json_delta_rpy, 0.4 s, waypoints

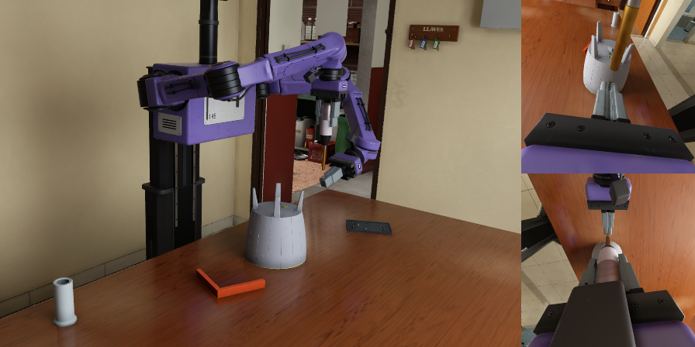R 500 34 377, 0 -1 -100, 100 2 0, 35. L 503 49 192, -16 -90 -41, -98 17 0, 3. Base. Camera 1288 -1297 619, -59 77 -26, 79 62 4

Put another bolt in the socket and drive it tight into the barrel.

{"right": {"position": {"x": -0.5, "y": 0.3, "z": 1.3}, "grip": 0.27}, "left": {"position": {"x": -1.3, "y": -5.7, "z": 7.9}, "rotation": {"roll": -0.2, "pitch": -0.1, "yaw": 0.0}, "grip": 0.06}}
